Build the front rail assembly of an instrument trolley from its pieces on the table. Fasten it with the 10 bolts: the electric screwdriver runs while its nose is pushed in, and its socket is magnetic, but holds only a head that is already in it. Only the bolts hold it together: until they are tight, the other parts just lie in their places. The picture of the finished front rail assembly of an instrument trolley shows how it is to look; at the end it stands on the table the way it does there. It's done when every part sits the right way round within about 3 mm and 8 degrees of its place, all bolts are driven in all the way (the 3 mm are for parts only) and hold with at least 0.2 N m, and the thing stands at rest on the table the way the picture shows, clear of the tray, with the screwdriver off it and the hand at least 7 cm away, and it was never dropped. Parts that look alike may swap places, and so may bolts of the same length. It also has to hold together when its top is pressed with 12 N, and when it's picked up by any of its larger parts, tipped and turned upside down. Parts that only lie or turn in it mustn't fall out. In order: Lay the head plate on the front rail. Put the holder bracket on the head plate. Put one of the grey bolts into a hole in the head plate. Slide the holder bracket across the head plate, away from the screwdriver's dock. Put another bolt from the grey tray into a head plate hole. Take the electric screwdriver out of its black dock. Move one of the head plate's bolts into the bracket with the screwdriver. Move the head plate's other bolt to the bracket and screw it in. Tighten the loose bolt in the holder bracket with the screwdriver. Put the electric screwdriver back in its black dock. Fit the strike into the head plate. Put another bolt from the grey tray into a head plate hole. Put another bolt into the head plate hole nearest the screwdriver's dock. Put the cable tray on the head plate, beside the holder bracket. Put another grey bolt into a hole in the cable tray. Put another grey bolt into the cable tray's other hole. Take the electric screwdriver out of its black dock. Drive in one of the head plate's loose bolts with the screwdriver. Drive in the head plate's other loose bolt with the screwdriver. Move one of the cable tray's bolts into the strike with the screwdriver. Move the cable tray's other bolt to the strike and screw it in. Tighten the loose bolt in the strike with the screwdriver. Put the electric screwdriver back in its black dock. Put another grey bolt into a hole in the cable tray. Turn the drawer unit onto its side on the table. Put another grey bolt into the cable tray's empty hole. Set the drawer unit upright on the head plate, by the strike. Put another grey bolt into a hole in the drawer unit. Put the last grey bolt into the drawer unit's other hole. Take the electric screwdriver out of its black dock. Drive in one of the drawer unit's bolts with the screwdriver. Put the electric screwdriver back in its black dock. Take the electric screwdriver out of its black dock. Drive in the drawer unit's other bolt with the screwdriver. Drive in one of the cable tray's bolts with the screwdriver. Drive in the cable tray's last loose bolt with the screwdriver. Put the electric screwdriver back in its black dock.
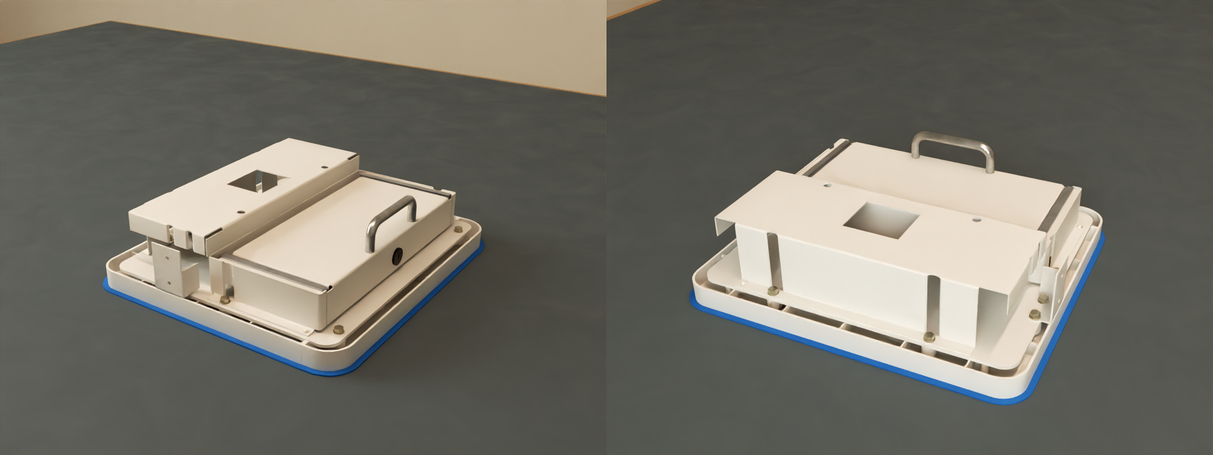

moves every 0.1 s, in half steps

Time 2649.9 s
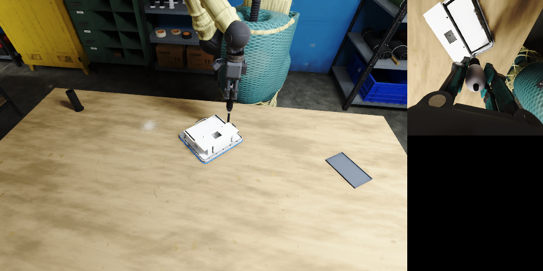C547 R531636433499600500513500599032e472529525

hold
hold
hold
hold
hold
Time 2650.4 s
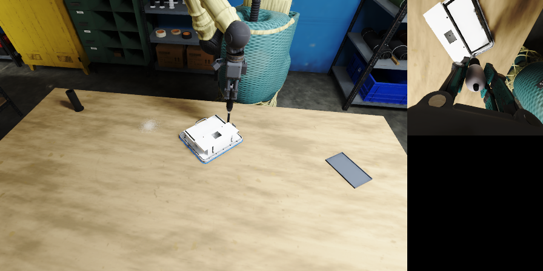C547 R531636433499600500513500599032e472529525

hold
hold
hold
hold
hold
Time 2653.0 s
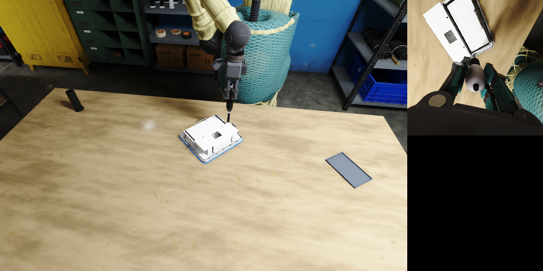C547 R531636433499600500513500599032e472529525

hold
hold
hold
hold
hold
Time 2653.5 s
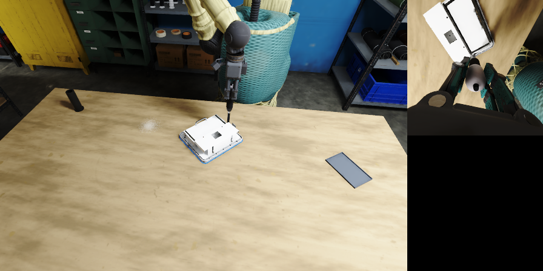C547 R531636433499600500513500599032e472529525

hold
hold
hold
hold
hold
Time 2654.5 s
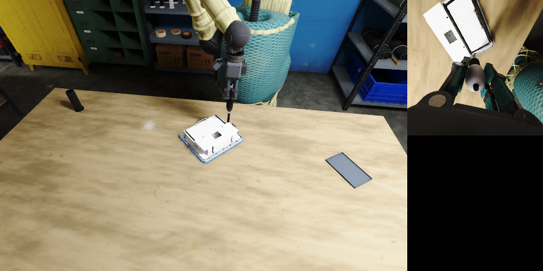C547 R531636433499600500513500599032e472529525

hold
hold
hold
hold
hold
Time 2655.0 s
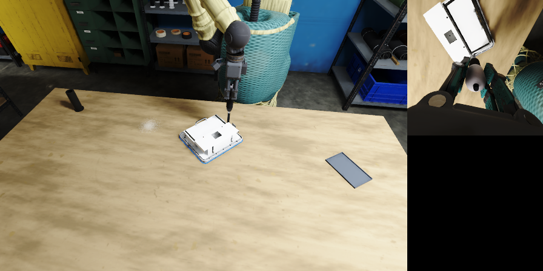C547 R531636433499600500513500599032e472529525

hold
hold
hold
hold
hold
hold
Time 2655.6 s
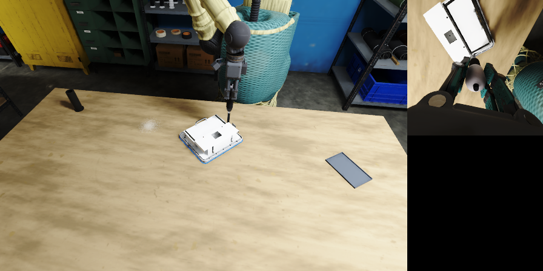C547 R531636433499600500513500599032e472529525

hold
hold
hold
hold
hold
hold
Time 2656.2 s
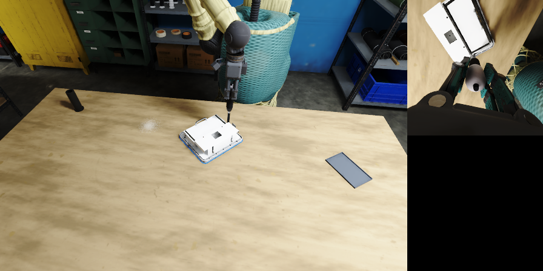C547 R531636433499600500513500599032e472529525

hold
hold
hold
hold
hold
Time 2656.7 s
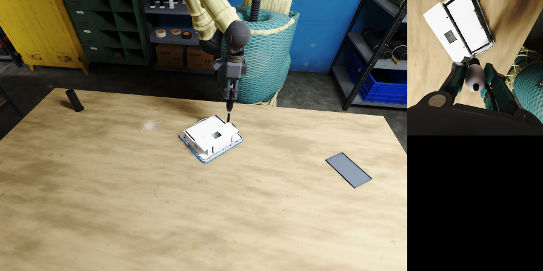C547 R531636433499600500513500599032e472529525

hold
hold
hold
hold
hold
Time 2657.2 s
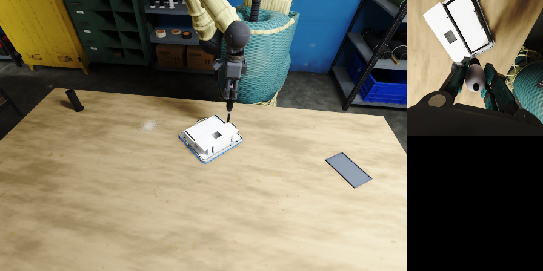C547 R531636433499600500513500599032e472529525

hold
hold
hold
hold
hold
hold
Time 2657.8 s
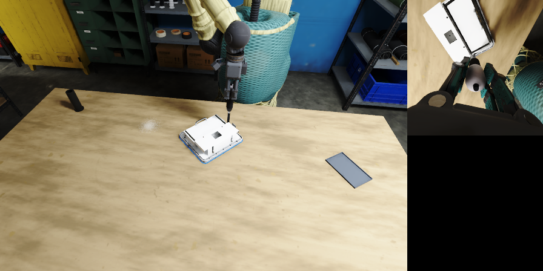C547 R531636433499600500513500599032e472529525

hold
hold
hold
hold
hold
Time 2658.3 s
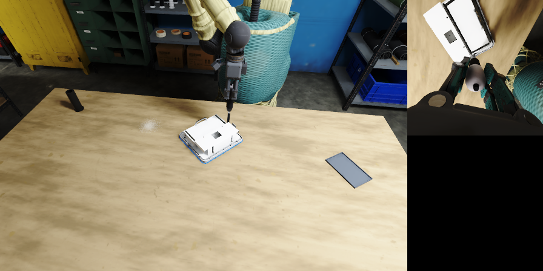C547 R531636433499600500513500599032e472529525

hold
hold
R500496500
R502492500
R504488500
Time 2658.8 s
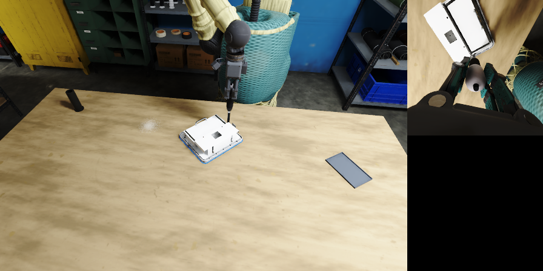C547 R532635433499600500513500599032e472529525

R502486500
R500484502
R500478506
R498478510500500502500e497494512
R495482516502500506500
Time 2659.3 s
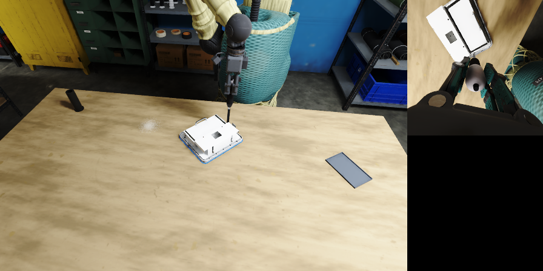C547 R531631434498600500513500599032e472528528

R493490516504500506500
R496494510
hold
hold
hold
hold
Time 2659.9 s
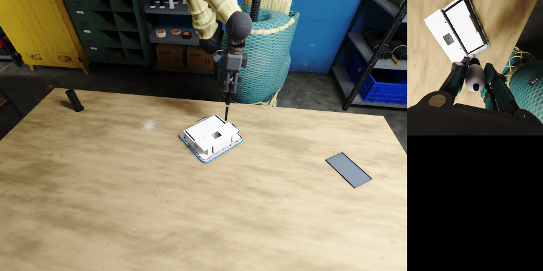C547 R530630436496600501513499599032e473527529

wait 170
R502500496
R509506488
R515512481
R517516477
R515516479e511508474
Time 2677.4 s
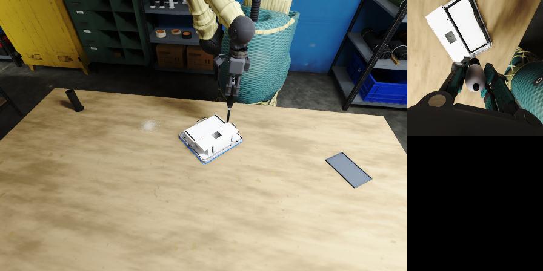C547 R533633433495600502513499599032e476528525

R509516488498500500500
R502514496
R500508502
hold
R502500500
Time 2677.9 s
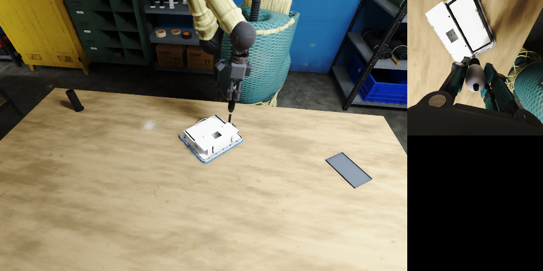C547 R534636431496600501513500599032e477528522

hold
hold
hold
hold
hold
hold
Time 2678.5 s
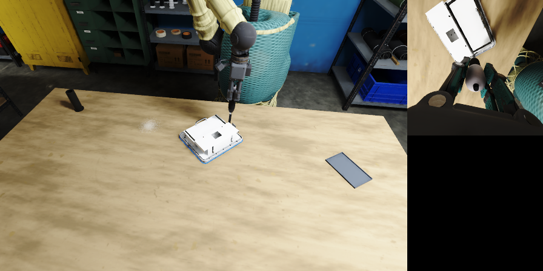C547 R534636431496600501513500599032e477528522

hold
R500498500
hold
R500500500
hold
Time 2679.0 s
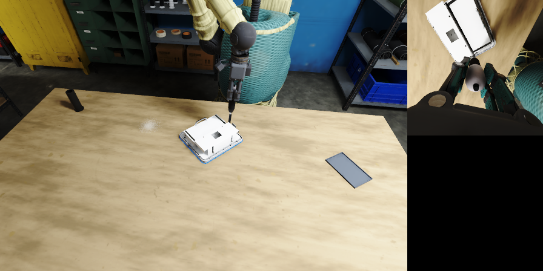C547 R534636431496600501513500599032e477528522

hold
hold
hold
hold
hold
hold
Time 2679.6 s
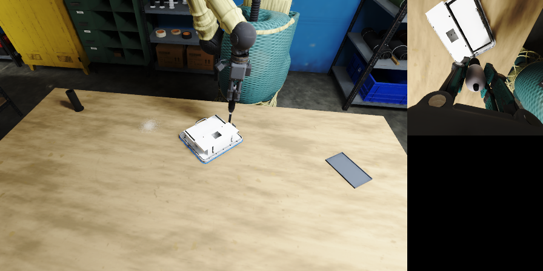C547 R534636431496600501513500599032e477528522

hold
hold
hold
R500494500
R500490500
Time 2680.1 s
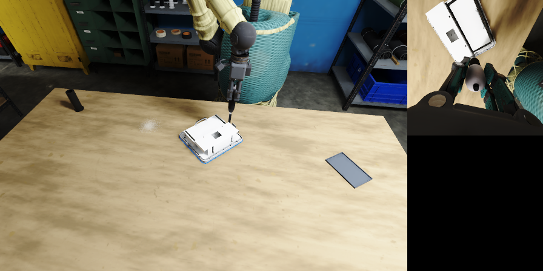C547 R534636431496600501513500599032e477528522

R502486502
R500486502e494500502
R496490502
R492496502
R494500506
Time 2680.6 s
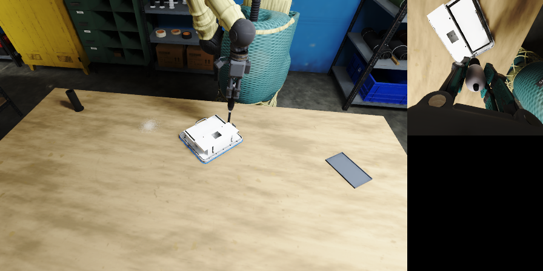C547 R533634432496600501513500599032e475528523

R494498506
R494498508
R494498508
R494498506500500502500
R494498504
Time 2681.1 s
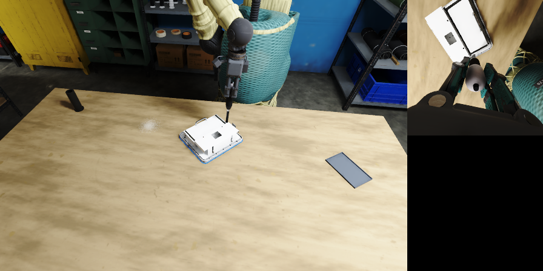C547 R531634433495600501513500599032e474528525

R496498504
R498498502
hold
hold
hold
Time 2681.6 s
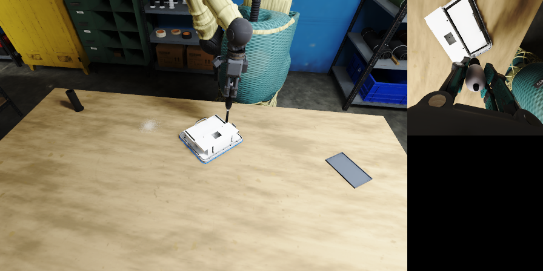C547 R531634434496600501513500599032e474528526

hold
hold
hold
hold
R500500502
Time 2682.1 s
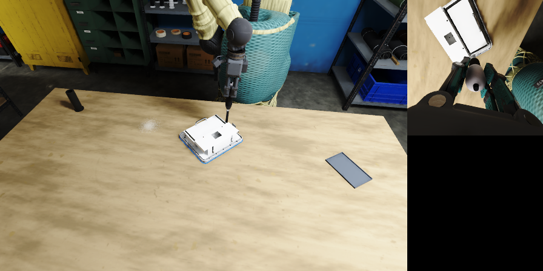C547 R531634434496600501513500599032e474528526

R498500502
R498500500
R498502500
hold
R500500502
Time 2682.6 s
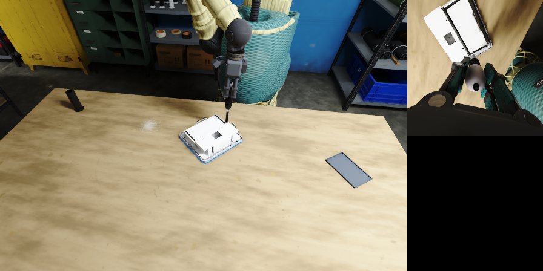C547 R531635434496600501513500599032e473528526

hold
R500500502
R500500502
hold
R502498502
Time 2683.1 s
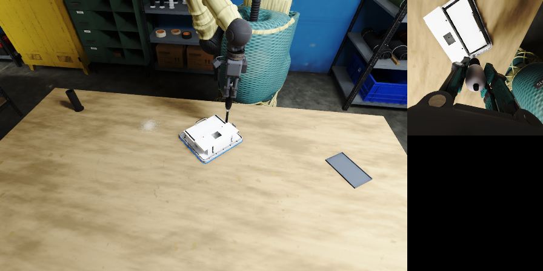C547 R531635434496600501513500599032e474528526

hold
hold
R502498500
R504498500
R504498500
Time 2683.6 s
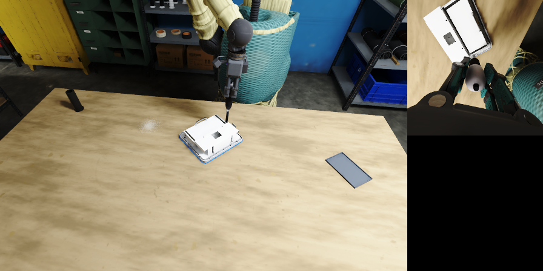C547 R531635434495600501513500599032e475527526

R504498498
hold
R500496498
Re490506500
R500496502
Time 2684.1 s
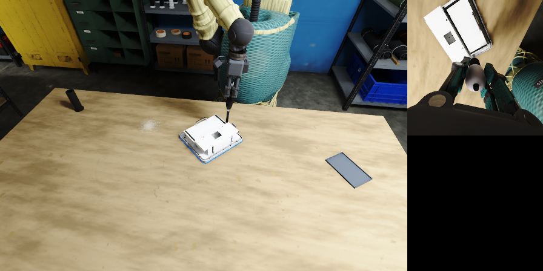C547 R532634434495600501513500599032e475528525

hold
hold
hold
hold
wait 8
R502496500
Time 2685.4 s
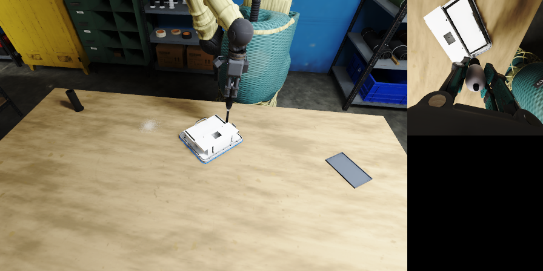C547 R531634434495600501513500599032e474528526

R502492500
R502490500
R502490500
R502486502
R502482504
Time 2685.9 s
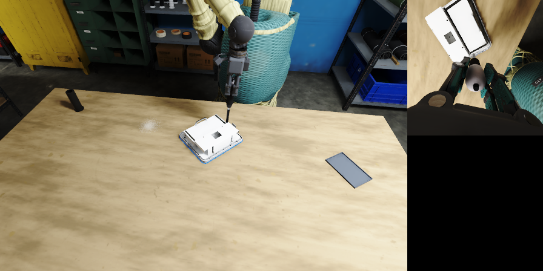C547 R532632434495600501513500599032e474528527

R496484506
R490492510
R490498508
R496500504
R502500502502500500500
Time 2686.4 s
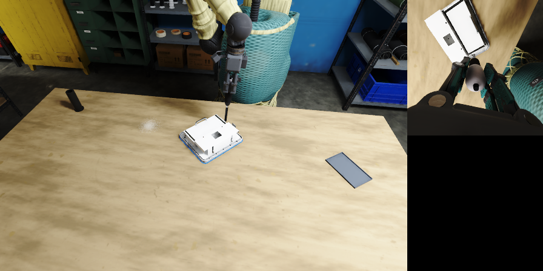C547 R530631436495600501513500599032e473527529

R502498500
hold
hold
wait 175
R500500504496500500500
R497502514490500498500
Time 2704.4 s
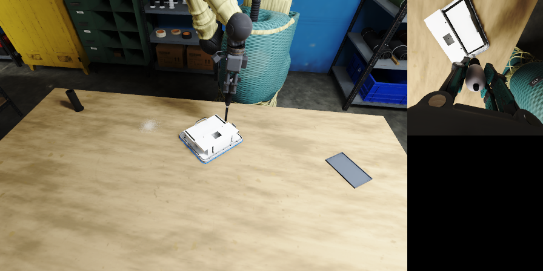C547 R530631436495600501513500599032e473527529

R497504524484500495500e480494539
R495506528482500495500
R495508530480500495500
R495508530480500495500
R495508532480500497500
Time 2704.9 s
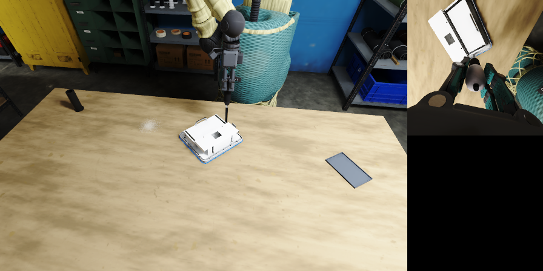C547 R529633443500599484513516598032e469525543

R495510532482502497500
R497510530482500495500e491496554
R495506526484500495500
R493502520488500497500
hold
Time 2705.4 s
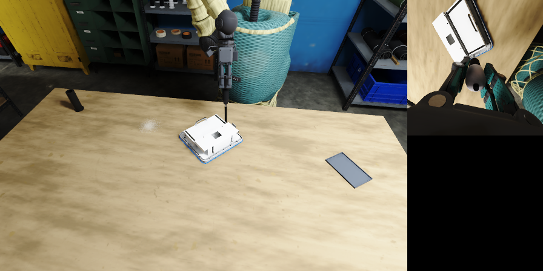C547 R527636450503595468515531594032e468523557

hold
hold
hold
hold
hold
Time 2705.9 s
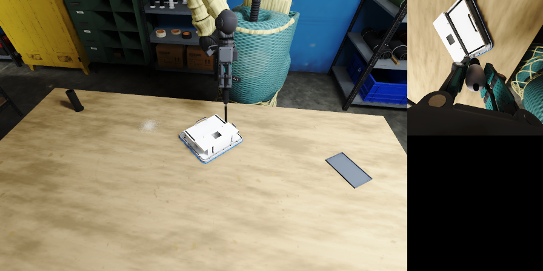C547 R527636451503595468515531594032e468523557

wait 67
R500500500
R500502498
R500504496
R502506496
hold
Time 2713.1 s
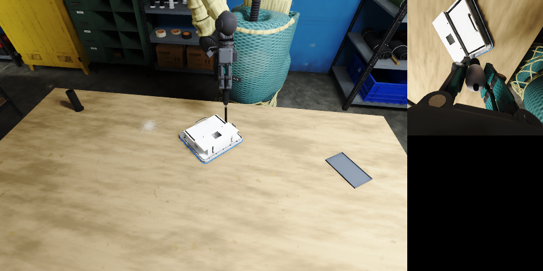C547 R527637450503595469515531594032e469523556

R500500500
hold
hold
hold
hold
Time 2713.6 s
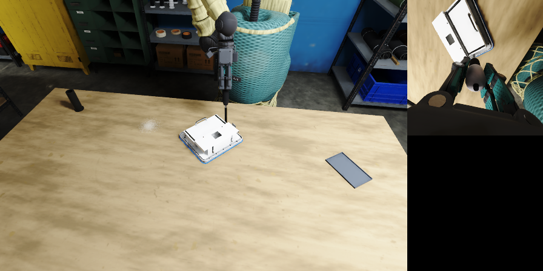C547 R527638450503595469515531594032e469523555

hold
hold
hold
hold
R502500498
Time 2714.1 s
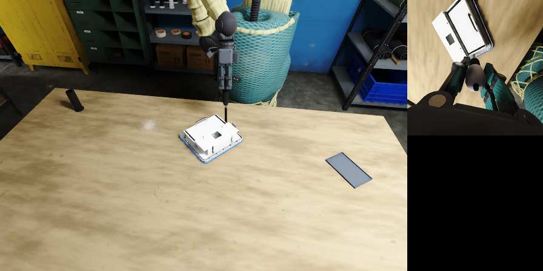C547 R527638450503595469515531594032e469523555

hold
hold
R500502500
R498504500498500502500
R498504500498488506500e488506493
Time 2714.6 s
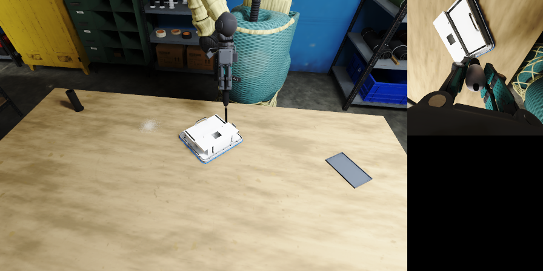C547 R527638450503594467513532594032e469522556

R500500502500474510500e457520482
R500500500499468512500e439530475
R498500500499468512500e431538471
R498502500497468512500e433540471
R500502500497466512500
